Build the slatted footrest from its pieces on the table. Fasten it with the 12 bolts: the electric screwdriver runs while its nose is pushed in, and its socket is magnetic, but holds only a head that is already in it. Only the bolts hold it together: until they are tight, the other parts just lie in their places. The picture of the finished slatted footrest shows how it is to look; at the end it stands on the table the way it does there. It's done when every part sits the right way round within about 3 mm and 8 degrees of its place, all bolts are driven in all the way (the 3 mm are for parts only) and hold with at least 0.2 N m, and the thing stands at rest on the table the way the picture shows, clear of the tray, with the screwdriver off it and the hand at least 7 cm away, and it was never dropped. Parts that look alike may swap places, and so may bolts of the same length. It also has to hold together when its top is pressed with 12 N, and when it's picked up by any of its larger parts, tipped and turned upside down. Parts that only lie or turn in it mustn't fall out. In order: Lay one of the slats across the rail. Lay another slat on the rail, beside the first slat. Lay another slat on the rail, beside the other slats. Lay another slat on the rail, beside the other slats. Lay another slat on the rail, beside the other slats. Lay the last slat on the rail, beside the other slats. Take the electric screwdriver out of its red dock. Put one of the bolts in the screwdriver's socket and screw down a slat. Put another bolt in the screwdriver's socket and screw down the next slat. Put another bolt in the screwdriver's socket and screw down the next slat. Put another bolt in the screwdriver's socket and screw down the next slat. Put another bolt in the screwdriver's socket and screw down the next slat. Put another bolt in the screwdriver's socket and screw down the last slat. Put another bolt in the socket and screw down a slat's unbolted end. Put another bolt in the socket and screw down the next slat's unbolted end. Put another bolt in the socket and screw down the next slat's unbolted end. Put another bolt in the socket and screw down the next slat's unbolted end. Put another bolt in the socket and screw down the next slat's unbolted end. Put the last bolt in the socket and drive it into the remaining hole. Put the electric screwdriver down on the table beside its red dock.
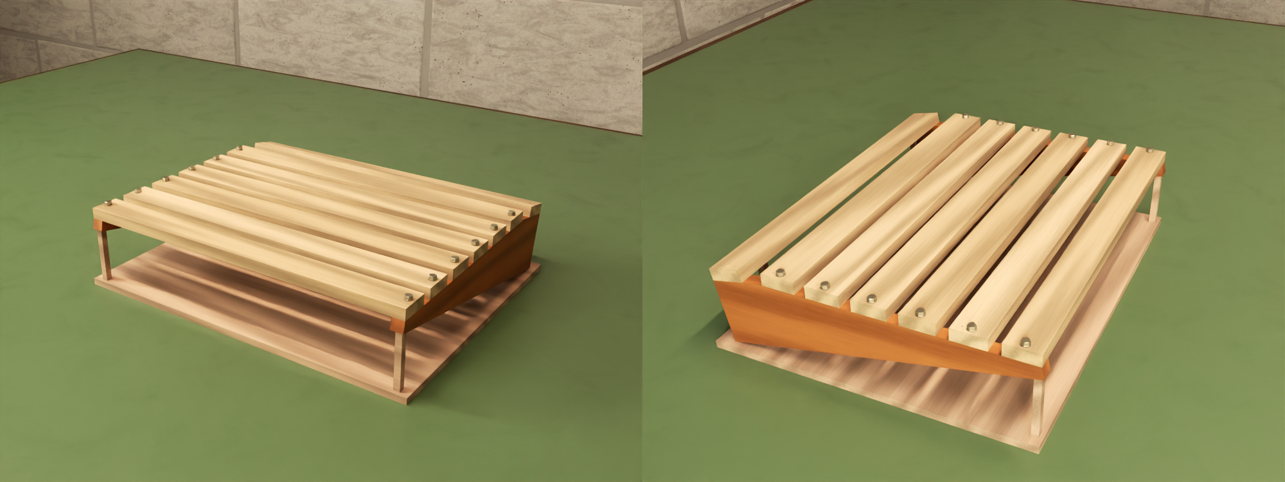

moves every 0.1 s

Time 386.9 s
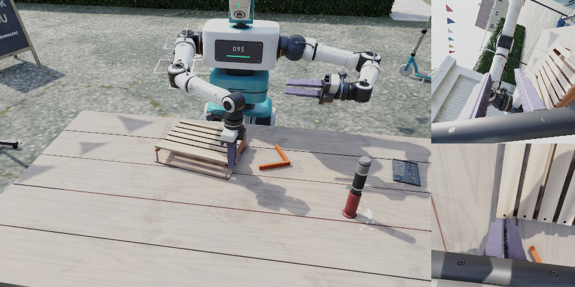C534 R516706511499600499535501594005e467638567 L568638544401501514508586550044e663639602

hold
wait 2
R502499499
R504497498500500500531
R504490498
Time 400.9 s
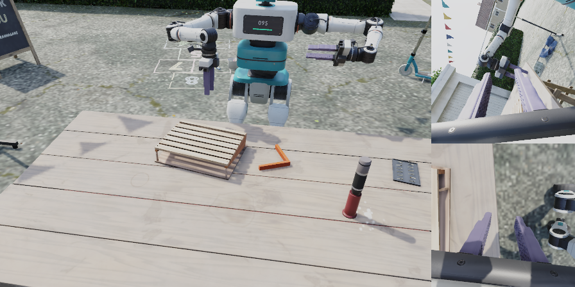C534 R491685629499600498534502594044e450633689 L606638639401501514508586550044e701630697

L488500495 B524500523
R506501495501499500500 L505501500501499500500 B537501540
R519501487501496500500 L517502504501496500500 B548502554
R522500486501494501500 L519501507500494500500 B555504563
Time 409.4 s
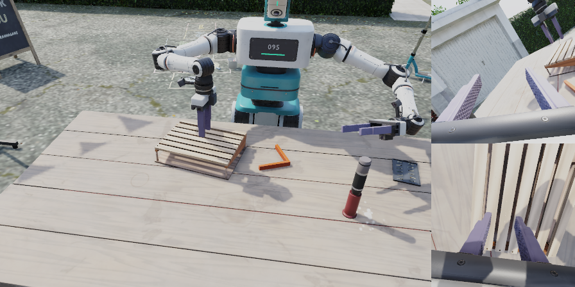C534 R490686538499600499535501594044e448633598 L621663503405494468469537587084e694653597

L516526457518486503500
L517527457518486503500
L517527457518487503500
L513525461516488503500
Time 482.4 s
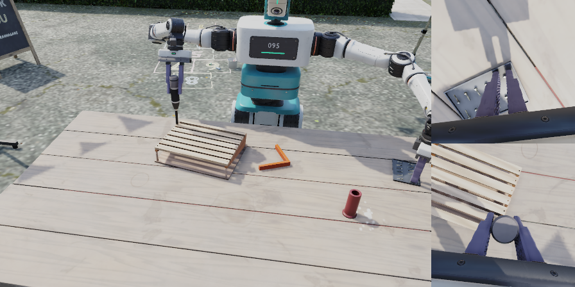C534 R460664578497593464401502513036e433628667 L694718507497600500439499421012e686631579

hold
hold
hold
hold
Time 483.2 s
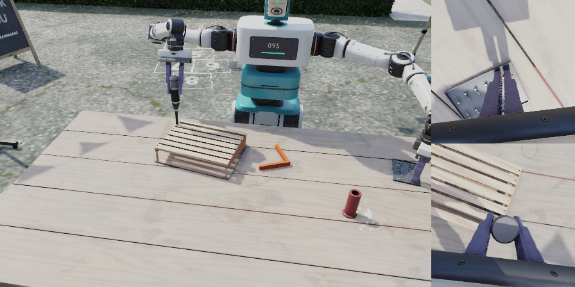C534 R460664578497593464401501513036e433628667 L694718507497600500439499421016e686631579

L500505501501500500500
L499505500
hold
hold
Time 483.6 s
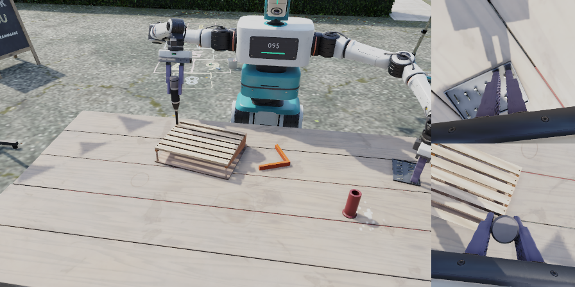C534 R460664578497593464401501513036e433628667 L694718507497600501439499421011e686631579

hold
hold
R500505500
hold
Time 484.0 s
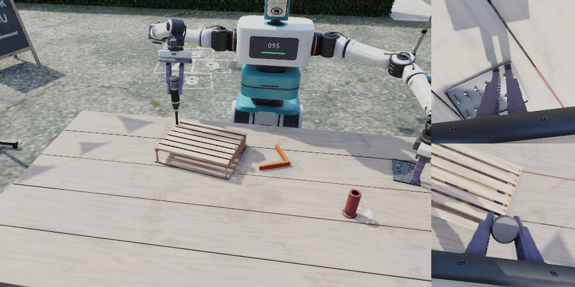C534 R460664578497593464401501513036e433628667 L694718507497600501439499421012e686631579

hold
hold
L500504500
L499501501
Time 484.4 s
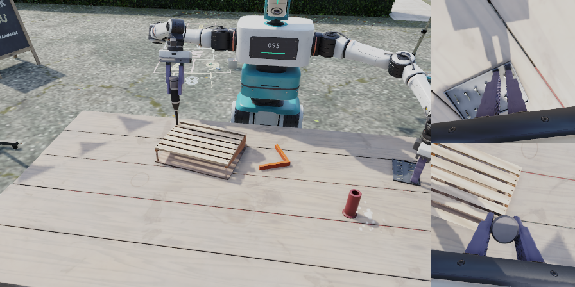C534 R460664578497593464401502513036e433628668 L694718507497600501439499421012e686631579

L498498502
L493496505
L490496508
L492500507
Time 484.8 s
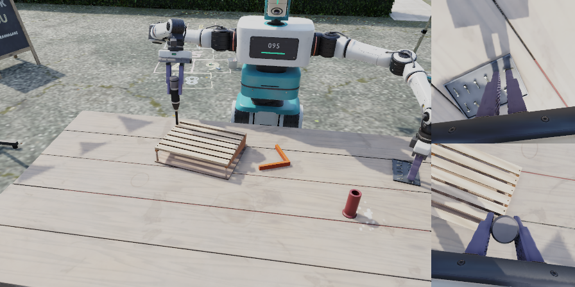C534 R460664578497593464401501513036e433628667 L692717509497600501439499421012e688630581

L495504503
L498507501
L499507500
hold
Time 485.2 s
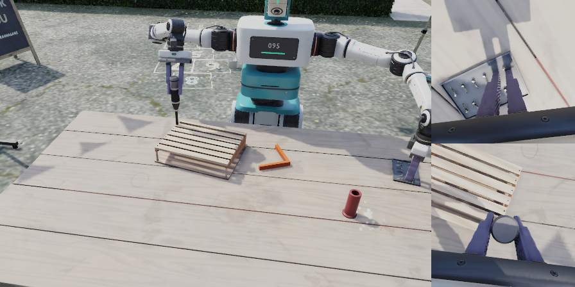C534 R460664578497593464401501513036e433628668 L691719510497600501439499420012e688631582

L499502500
L499502500500500500489
hold
hold
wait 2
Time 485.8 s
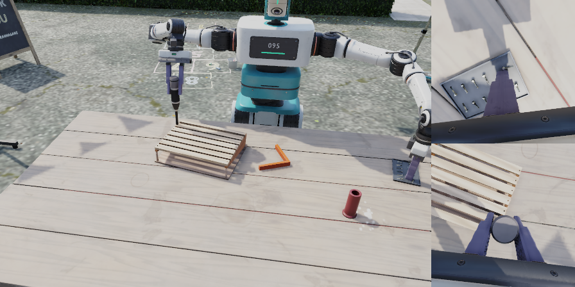C534 R460664578497593464401501513036e433628668 L690719510498600501439499421000e688631582

R500505500
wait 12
R501504500
R502501499501496501500
R503497498502493501500
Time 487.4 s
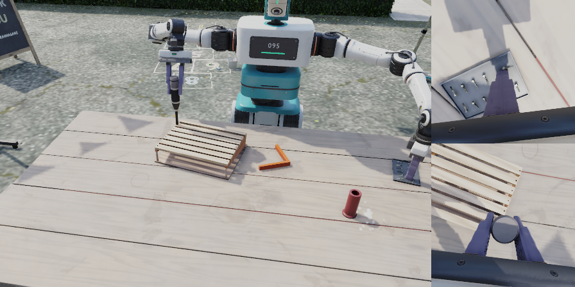C534 R460664578497593464401501511036e433628667 L690719510498600501439499420000e688631582

R501496498502495500500
R501497499501498500500
R500494500
R500491500
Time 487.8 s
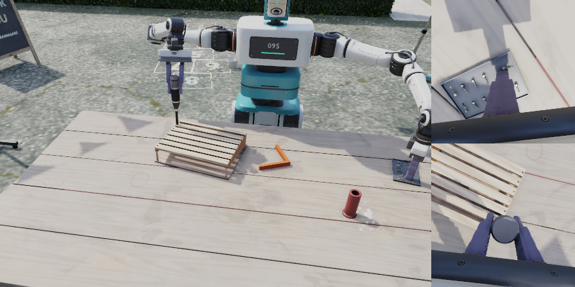C534 R460663578498594466400500506036e432627665 L690719510498600501439499420000e688631582

R500493499
R500497498
hold
hold
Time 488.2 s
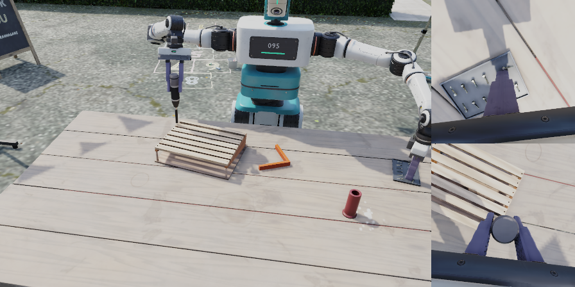C534 R460661577498594466400500506036e432627664 L690719510498600501439499420000e688631582

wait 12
L500502500500500500514
L500502500500500500510
hold
hold
hold
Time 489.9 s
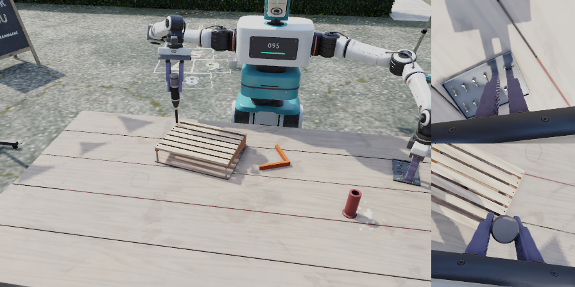C534 R460661577498594466400500506036e432627664 L691719510498600501439499420014e689631582

hold
L500500500
L500497499
L500492500
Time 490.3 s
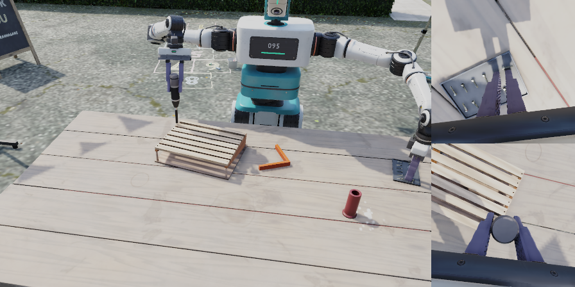C534 R460661577498594466400500506036e432627664 L690719510498600501439500421010e688630582

L499486502
L498484502
L497488502
L498493502
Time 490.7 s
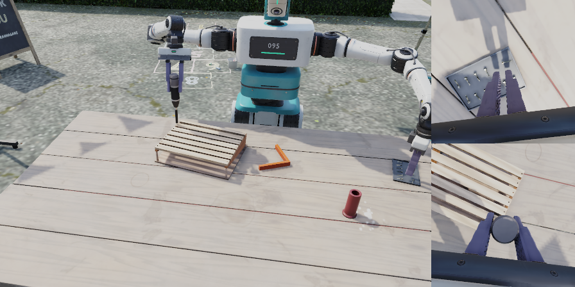C534 R460661577498594466400500506036e432627664 L689713511498600501439499420010e690628584

L499497501
hold
hold
hold
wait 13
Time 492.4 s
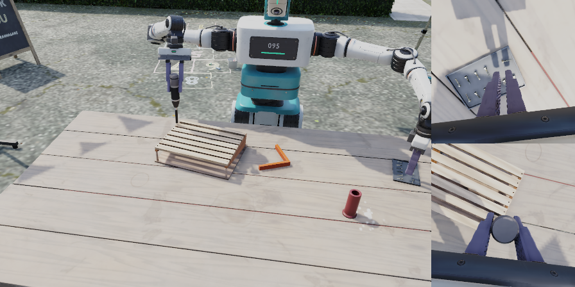C534 R460661577498594466400500506036e432627664 L689712511498600501439499420010e690628584

L502501500500503500500
L504504500500508500500
L506508499500516500500
L508511499500523500500
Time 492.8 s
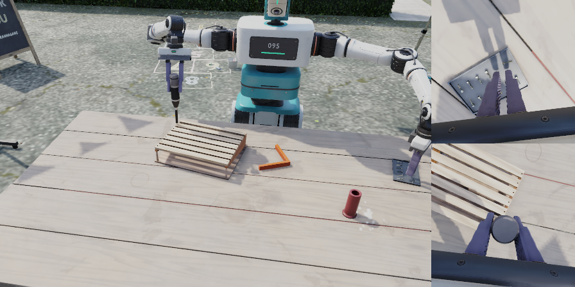C534 R460661577498594466400500506036e432627664 L691714511498600501430500429010e690629584

L508511499500521500500
L505510499500513500500
L502508499500506500500
L501507500500502500490
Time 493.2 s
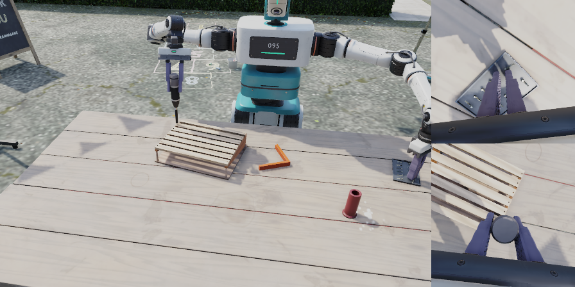C534 R460661577498594466400500506036e432627664 L693718510498600502416499446010e689631582

L501508501
hold
hold
hold
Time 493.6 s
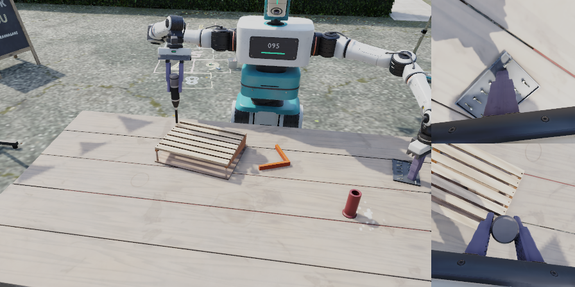C534 R460661577498594466400500506036e432627664 L693719510498600502416500446000e689631582

L500502500
hold
hold
hold
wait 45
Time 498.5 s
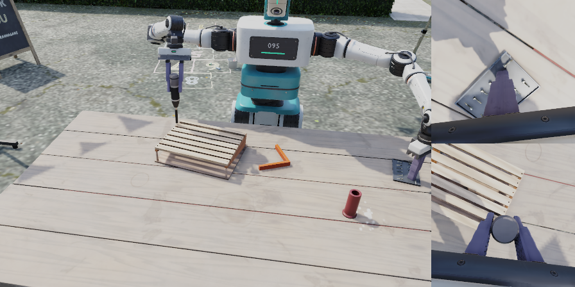C534 R460661577498594466400500506036e432627664 L693719510498600502416500446000e689631582

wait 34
L500502500500500500514
L500502500500500500510
hold
hold
L498501498
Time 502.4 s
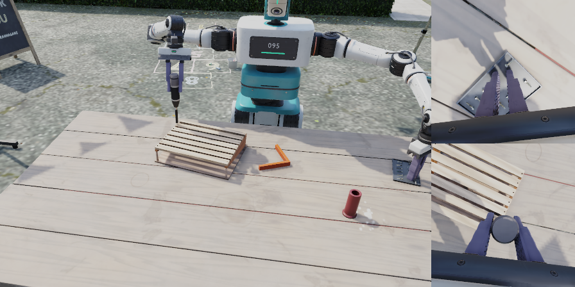C534 R460661577498594466400500506036e432627664 L694719511499600502416500446014e689631582

L498496499
L499491499500497501500
R501498500 L500488498500487501500
L500488496500478500500
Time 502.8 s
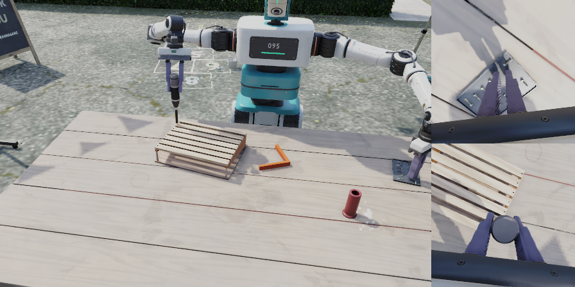C534 R460661577498594466400500506036e432627664 L693716510497600502420499440010e689630583

L500491495500474500500e497494496
R500499500e500500500 L499494495500472500500
L500495495500470500500
L500496496500470500500
